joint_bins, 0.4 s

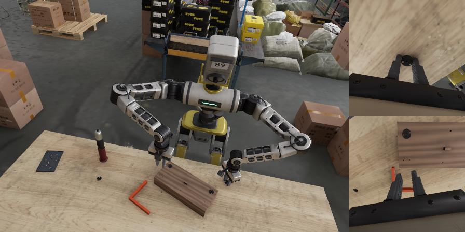R joints 109 47 -112 114 -81 78 -107, 398 -178 171, -1 1 -100, 16 99 1, 22. L joints 88 47 -124 127 -114 63 28, 299 178 12, 0 0 -100, -85 -52 0, 25. Torso joints 382. Base. Camera 1078 -28 1077, -75 -12 -65, -21 97 7

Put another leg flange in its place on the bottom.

124 141 135 132 136 114 149 48 131 130 130 131 131 131 128 52 128 128 128 128
